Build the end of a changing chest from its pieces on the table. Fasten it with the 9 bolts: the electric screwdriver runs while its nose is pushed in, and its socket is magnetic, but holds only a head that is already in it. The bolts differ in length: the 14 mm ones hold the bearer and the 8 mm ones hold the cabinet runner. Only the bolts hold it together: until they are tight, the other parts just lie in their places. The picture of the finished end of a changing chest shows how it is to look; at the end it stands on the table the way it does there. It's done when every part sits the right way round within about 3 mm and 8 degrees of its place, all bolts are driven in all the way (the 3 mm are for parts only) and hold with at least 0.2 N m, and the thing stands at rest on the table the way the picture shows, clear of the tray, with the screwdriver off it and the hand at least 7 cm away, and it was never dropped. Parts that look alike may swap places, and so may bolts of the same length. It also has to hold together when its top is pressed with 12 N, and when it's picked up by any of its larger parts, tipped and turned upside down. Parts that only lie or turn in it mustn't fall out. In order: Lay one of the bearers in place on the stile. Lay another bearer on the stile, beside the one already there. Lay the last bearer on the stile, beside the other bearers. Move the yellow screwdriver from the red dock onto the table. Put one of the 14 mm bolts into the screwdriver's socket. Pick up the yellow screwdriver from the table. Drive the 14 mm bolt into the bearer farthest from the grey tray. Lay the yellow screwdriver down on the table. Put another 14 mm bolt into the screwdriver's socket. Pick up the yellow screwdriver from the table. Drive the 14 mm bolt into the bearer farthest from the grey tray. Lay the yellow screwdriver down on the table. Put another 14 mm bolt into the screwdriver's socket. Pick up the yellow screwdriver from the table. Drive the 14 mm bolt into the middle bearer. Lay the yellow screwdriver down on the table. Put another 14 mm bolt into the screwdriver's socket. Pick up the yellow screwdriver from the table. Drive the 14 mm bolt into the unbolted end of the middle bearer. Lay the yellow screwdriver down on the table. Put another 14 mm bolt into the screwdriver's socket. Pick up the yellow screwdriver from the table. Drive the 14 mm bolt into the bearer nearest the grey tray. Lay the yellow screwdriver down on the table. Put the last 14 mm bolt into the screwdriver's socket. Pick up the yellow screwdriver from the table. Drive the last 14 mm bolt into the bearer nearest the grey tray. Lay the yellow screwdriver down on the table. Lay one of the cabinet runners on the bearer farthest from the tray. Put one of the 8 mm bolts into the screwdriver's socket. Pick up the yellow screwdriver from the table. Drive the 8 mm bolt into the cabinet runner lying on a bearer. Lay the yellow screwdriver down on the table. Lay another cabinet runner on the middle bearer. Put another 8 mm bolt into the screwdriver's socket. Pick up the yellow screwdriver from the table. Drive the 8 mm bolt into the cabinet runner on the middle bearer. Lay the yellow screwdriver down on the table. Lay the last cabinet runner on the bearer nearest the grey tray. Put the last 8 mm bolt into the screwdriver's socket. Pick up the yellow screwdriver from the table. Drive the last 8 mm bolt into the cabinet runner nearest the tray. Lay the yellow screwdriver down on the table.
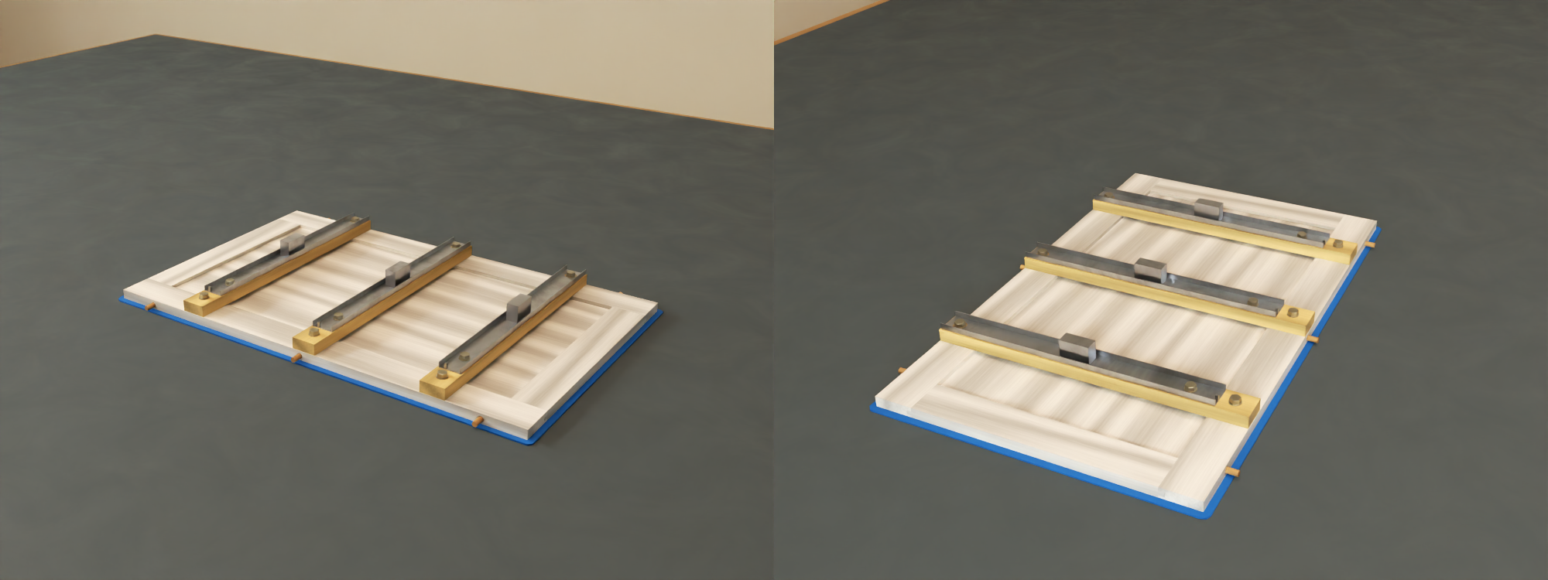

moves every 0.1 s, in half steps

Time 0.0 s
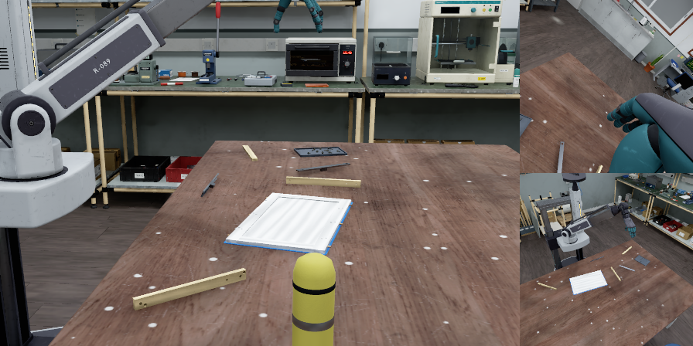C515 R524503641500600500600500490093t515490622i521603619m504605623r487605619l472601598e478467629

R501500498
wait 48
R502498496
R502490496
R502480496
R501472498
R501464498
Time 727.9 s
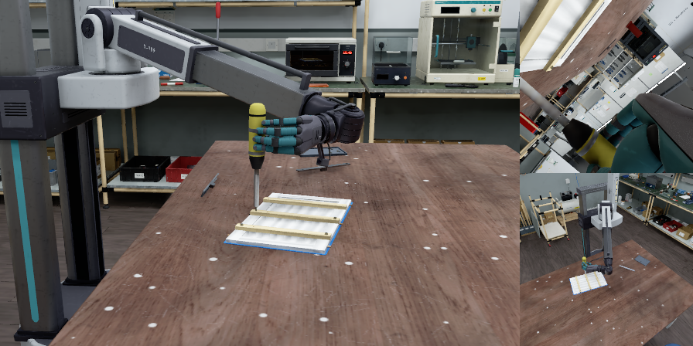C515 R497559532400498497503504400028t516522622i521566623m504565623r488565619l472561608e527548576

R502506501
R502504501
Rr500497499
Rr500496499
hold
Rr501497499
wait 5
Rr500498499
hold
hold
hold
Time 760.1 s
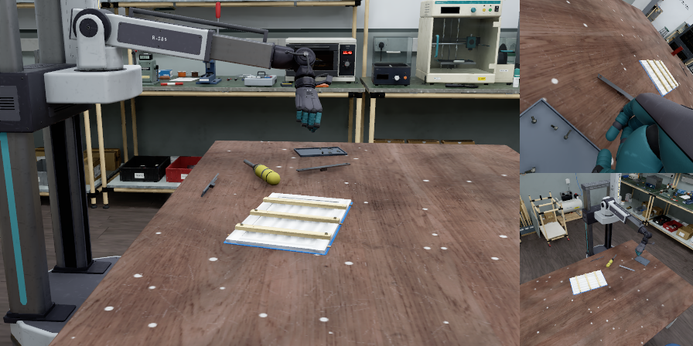C515 R538582679492599507514509401000t517534604i518562604m507536586r492532578l482532571e510526702

R519506532503534504500
R519506532504536502500
R519504532502536501500
R519504532502534501500
R521504533504534502500
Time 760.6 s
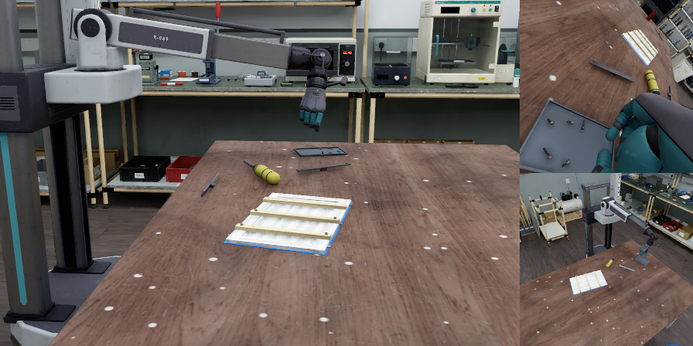C515 R543583688494599511482510402000t517534604i518562604m507536587r492532578l482532571e523527709

R520504531504536502500
R520506531504534502500
R516512526504528502500
R512522520502520501500
R508528511502512501500
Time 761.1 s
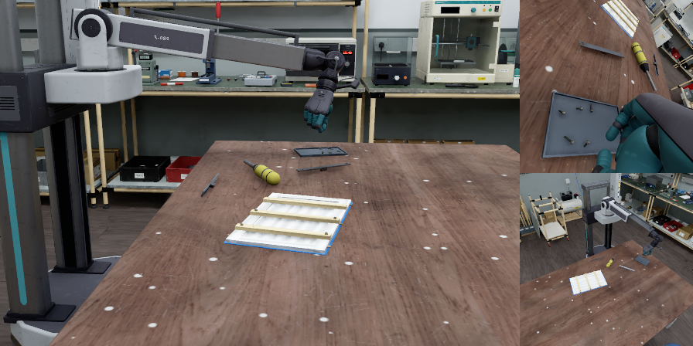C515 R547586696496599515455512411000t517534604i518562604m507536587r492532578l482532571e534529713

R503526504
R500516500
R499506497500500500500
hold
R501500498
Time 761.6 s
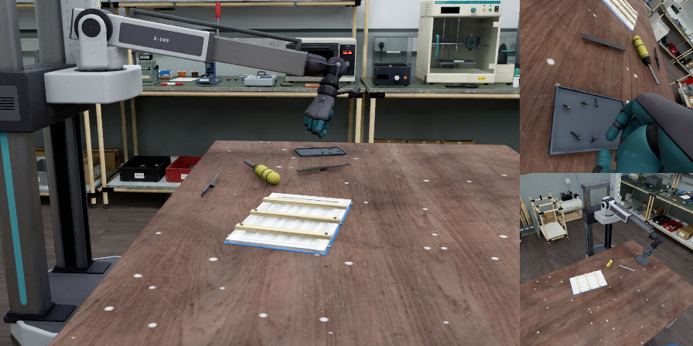C515 R548590697496599515453512412000t517534604i518562604m507536587r492532578l482532571e535533713

hold
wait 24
R504502497
R508508493500498500500
R515514488
R522520484500496500500
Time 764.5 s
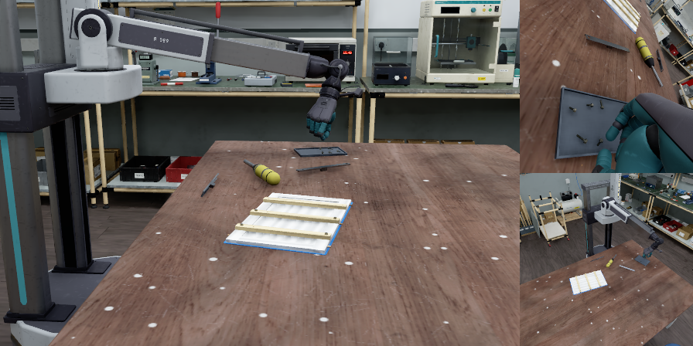C515 R549592695496599515454512412000t517534604i518562604m507536587r492532578l482532571e536534712

R523524485500494500500
R521526486
R513524488
R505520494501498498500
R502514496
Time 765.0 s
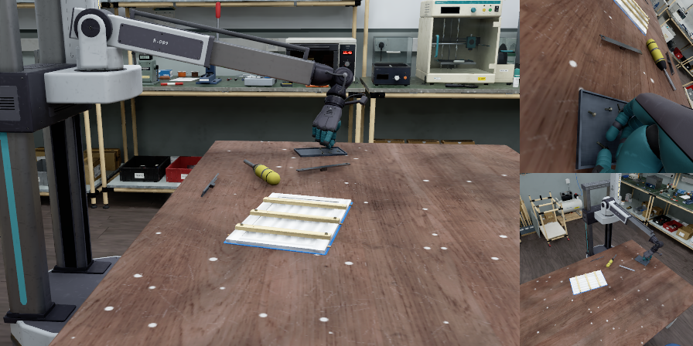C515 R554598693496599515457512411000t517534604i518562604m507536587r492532578l482532571e540540710

R501508498500500500500
hold
R500502500
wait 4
Ri500501501
R501504498
hold
Rt501501500i500500501
Rt501502499i500499500l501501500
Rt501504498i501497499m500499497r500499497l501500498
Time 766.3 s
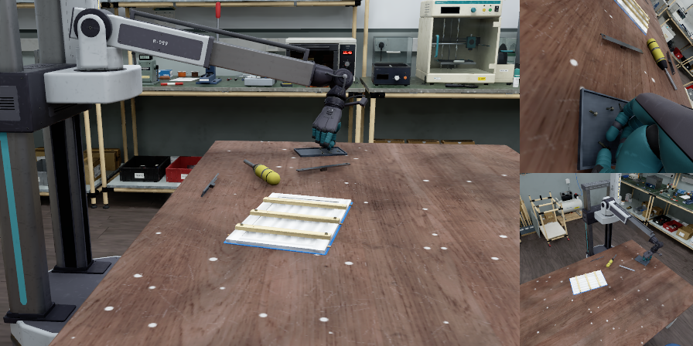C515 R554599693496599515457512411000t518535604i519561604m507536587r492532578l482532571e540541710

Rt501507497i501495498m500498496r500499496l502499496
Ri501495498m500498496r500499496l502499496
Rt500505498i500496498m500498496r500499496l502499496
R500500500i500498499m500498496r500499496l501499496
R500502500t500503499i500498499m500498496r500499496l501499496
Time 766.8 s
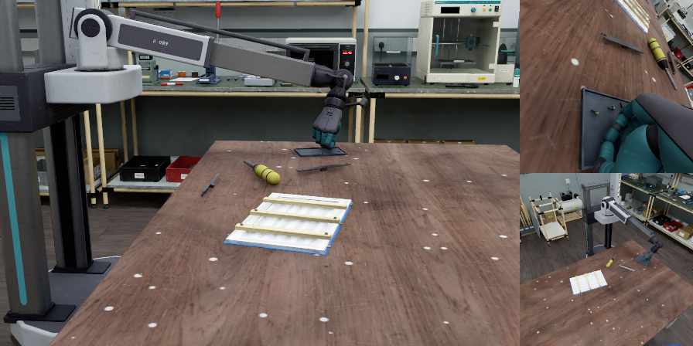C515 R554600693496599515457512411000t518542601i520555601m507533581r492530573l483531565e540541710

Rt500503499i500497499m500499496r500499496l501499496
R501504498t500503499m500499496r500499496l501500497
R501504498t500504499i501496499m500499496r500499496l501500497
R501504498m500499496r500499496
R501506498m500500496r500499496l500501498
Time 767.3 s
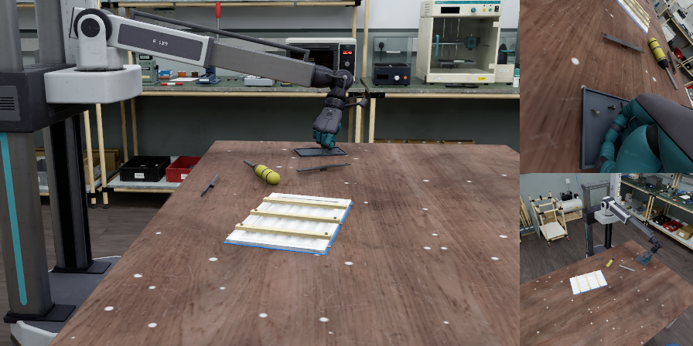C515 R554600693496599515457512411000t518543602i520554601m507531575r492529568l484530559e540541710

Rr500500496
R501504498m500500497l500501499
Rm500501498r500500497l500501499
Rm500501498
Rm500501498
Rt501504498
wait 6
R501498498t501503499i500498499
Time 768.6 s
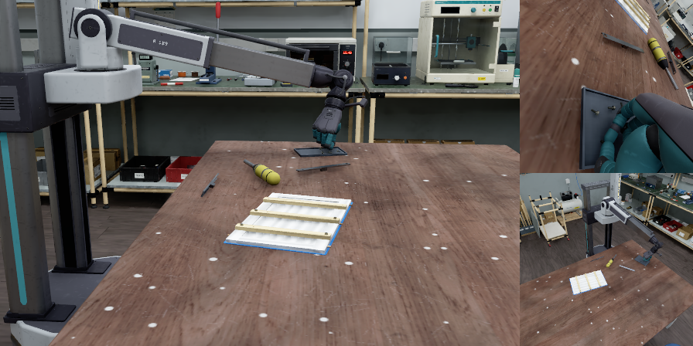C515 R554600693496599515457512410000t518543602i520554602m507533570r492528564l483531556e540541710

R501490498
R501482498
R500480500i500499499
R500480500m500500501r499501499l501500501
R500482500t500502499
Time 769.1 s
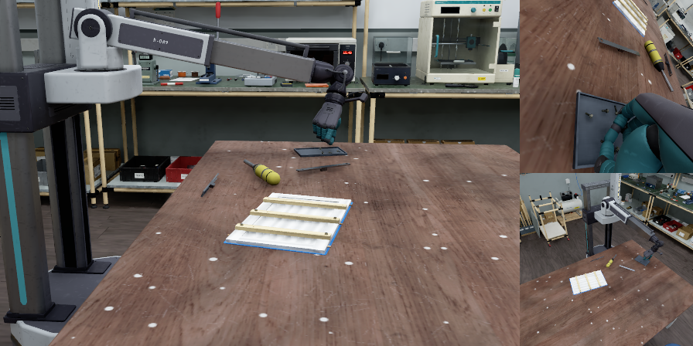C515 R554596693496599515457512411000t518543602i520554602m507533570r492529564l483531556e540538710

R499488497t500503499l501500502
Rm500500501
hold
Ri500498499m500500501r500500499
hold
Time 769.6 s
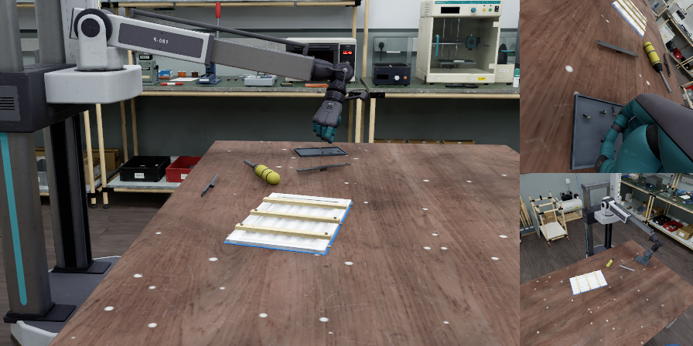C515 R554595693496599515457512411000t518544603i520555602m507533571r492529565l483531557e540536710

Rm500500501
hold
Rl500500502
hold
R501494498
R501486498l501500501
R499480497500498500500
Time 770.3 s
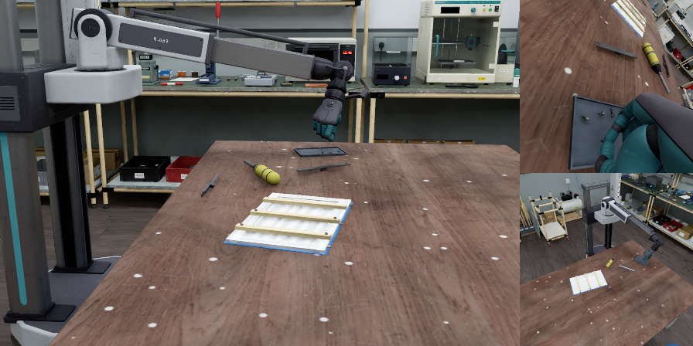C515 R554593693496599515457512410000t518544603i520555602m507533572r492529565l483531558e540535710

R494476495501494498500
R488480489503488499500
R483488485504482497500
R480496481502478496500
R477498479502478496500
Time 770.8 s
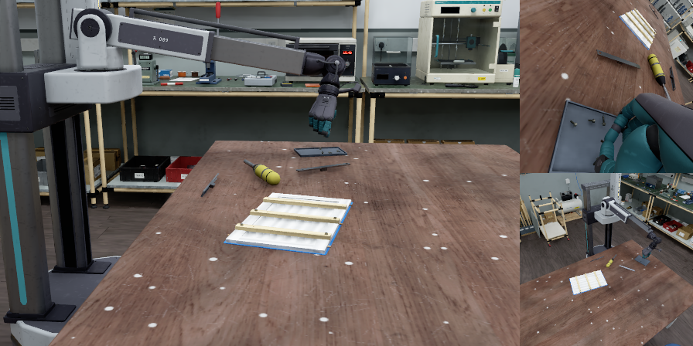C515 R550589689496599516471514405000t518544603i520555602m507533572r492529565l483531558e533531708

R478500477502478496500
R478500477502476496500
R478500477502476496500
R478500477505476496500t500502498
R478500477505478496500
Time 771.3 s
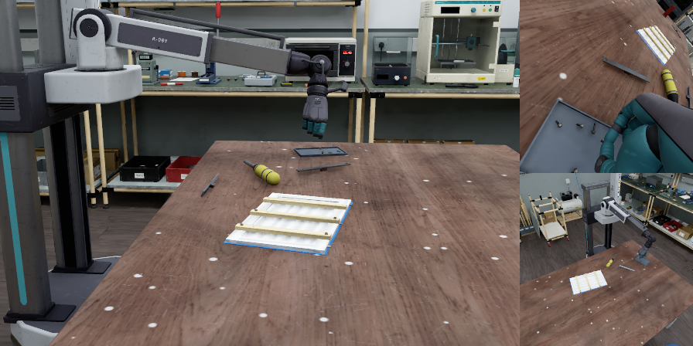C515 R544589684495598518493518402000t518544603i520555602m507533572r492529565l483531558e521530703

R478500477504478497500
R478500477504478497500
R480500478504476497500
R479500480504476497500
R478500477504478497500
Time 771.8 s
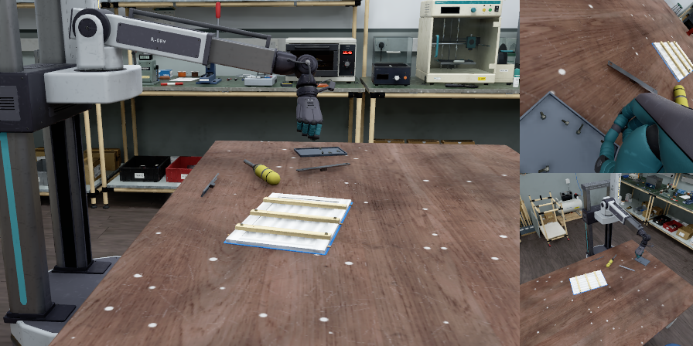C515 R538589678494598520514521403000t518543602i520555602m507533572r492529565l483531558e510529696

R478500477504478497500
R478500477504476497500
R478500477504476497500i500498500
R478500477504478497500
R480500478505478498500
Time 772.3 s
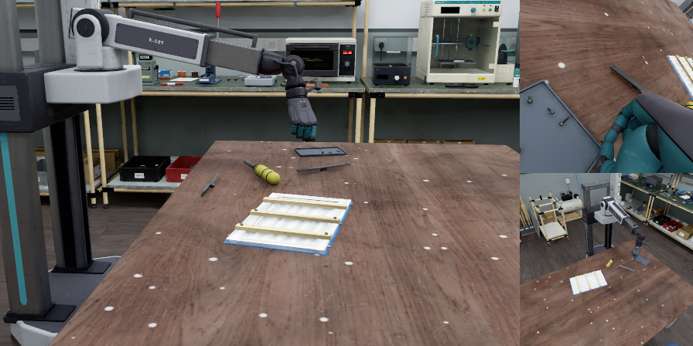C515 R531589673491597522535524409000t518543603i520554603m507533572r492529565l483531558e499529689

R480500478504476500500
R480500478504476500500
R478500477505478498500
R478500477505478498500
R480500478504476500500
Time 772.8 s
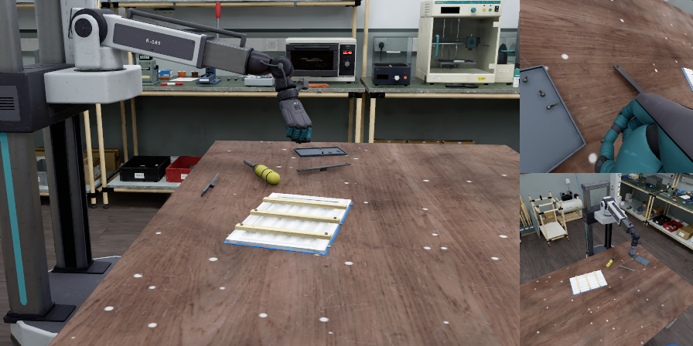C515 R525589667487596524554527420000t518543603i520554603m507533572r492529565l483531558e491528681

R480500478504476500500
R478500477504476500500
R478500477504476500500
R478500477504476500500
R478500477504476500500t501503498
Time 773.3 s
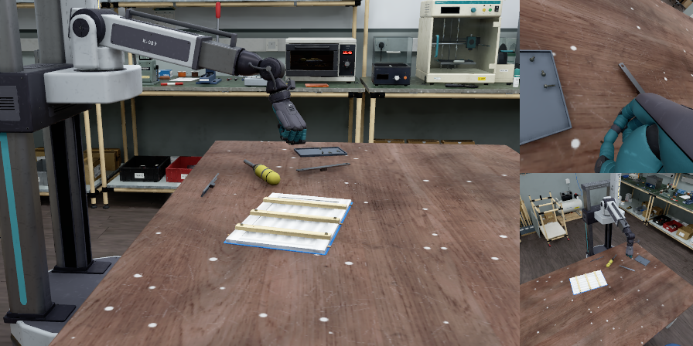C515 R519589661481595524571530436000t518543603i520554603m507533572r492529565l483531558e484528672

R479502476506476501500
R478502477505476503500
R478500477504474502500
R478500477504474502500t500503498
R480502478505476503500
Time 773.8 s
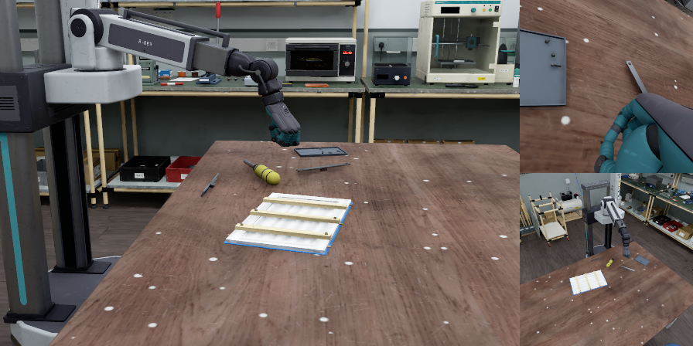C515 R513589655474594523583533455000t518543603i519554603m507533572r492529565l483531558e479528663

R478502477505476503500
R476500477505474503500
R476500477505474503500
R479500476505474503500
R477500475505472503500
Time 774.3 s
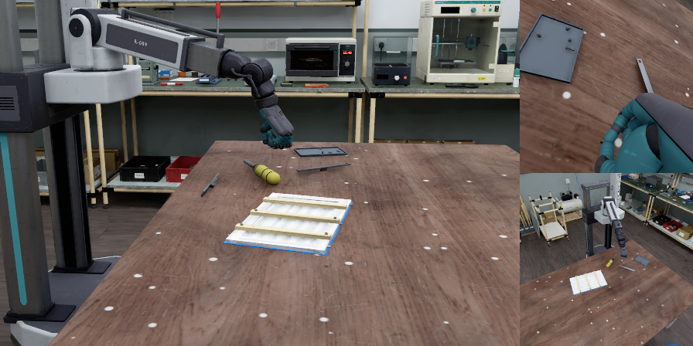C515 R506589649467592520590537478000t518543603i519554603m507533572r492529565l483531558e475528653

R474500476504470505500i500498498
R472500475504470505500
R473500473504470505500
R473502473504468505500
R473502473504468506500
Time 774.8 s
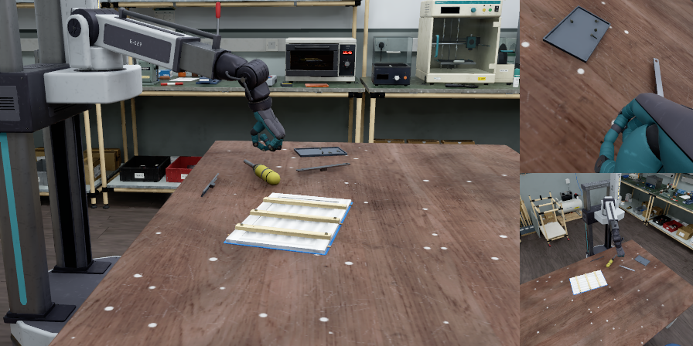C515 R498589642459590513591540506000t518543602i520554602m507533572r492529565l483531558e473528644

R472502472504466506500
R470500471504466506500
R469502473504468506500
R472504475503470508500
R480506481502476505500
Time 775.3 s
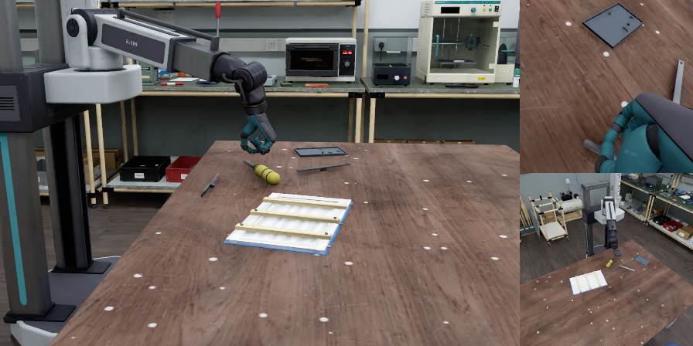C515 R490590634452588502583545533000t518543602i520554602m507533572r492529565l483531558e472529635

R490508488501486503500
R496506495501494503500
R499502497
hold
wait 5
R501502503
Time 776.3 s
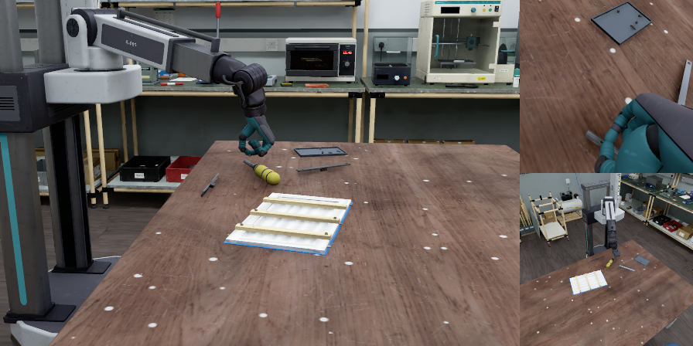C515 R489591633451587500581545537000t518543602i520554602m507533572r492529565l483531558e472530633

R499502506498500504500
R496504512495500509500
R495504518493500514500
R495506522494500517500
R494506524493500519500
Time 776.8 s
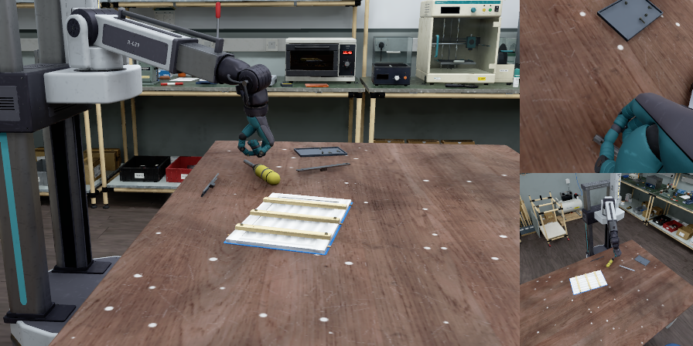C515 R488591636445583497577553535000t518543602i520554602m507533572r492529565l483531558e475530638

R493506523493500519500
R493506523494500517500i500498499
R494510520494500512500
R496514516496500507500
R497518510
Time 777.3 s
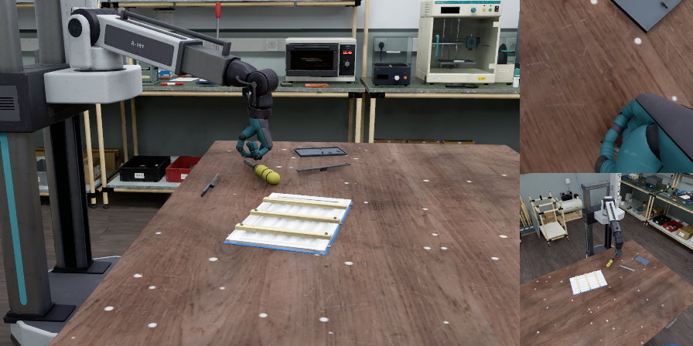C515 R485594642433574493569565531000t518543602i520554602m507533572r492529565l483531558e479533645

R500518504
R503514499
R503506495
R503502495
hold
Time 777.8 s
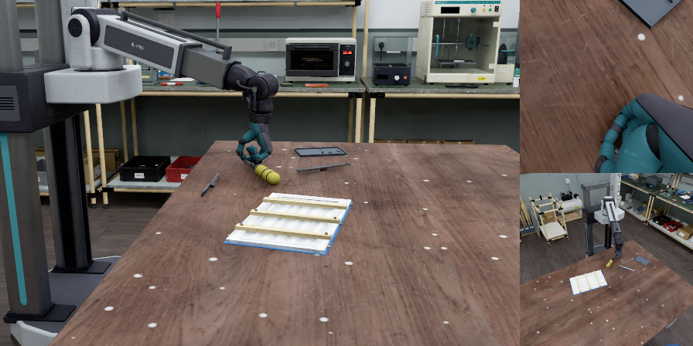C515 R485596642433574493569565532000t518543602i520554602m507533572r492529565l483531558e479535645

hold
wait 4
R501500498t501505497i501496498
R502500496502500501500m500500499l501500500
Rm500500498
R504500497t500505496r500500498
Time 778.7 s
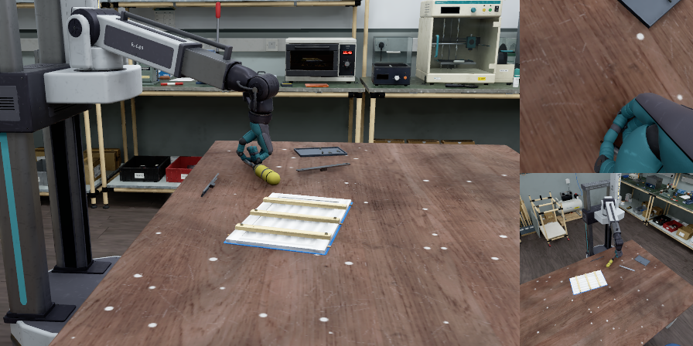C515 R485596642433574493569565532000t518543603i520554602m507533571r492529565l483531558e480535644

hold
R502498496
hold
Rl501500500
R501500498503500495500
